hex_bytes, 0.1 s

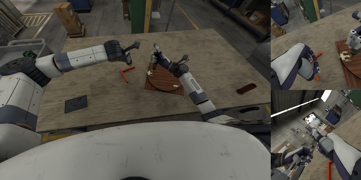R 80 392 458, -98 -9 -16, -14 -13 98, 0, tips 67 95 79, 22 39 71, 6 33 64, -11 32 63, -28 41 71. L -27 435 451, 34 94 4, 13 0 -99, 0, tips 18 -37 106, 19 -57 108, 6 -43 74, -10 -40 66, -21 -39 60. Base. Camera 613, 0 87 50, 100 0 0

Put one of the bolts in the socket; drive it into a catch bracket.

7EF7FD800800800800FFF800800800800800800800800800800800800800800800800800800800800800FFF800800800800800800800800800800800800800800800800800800
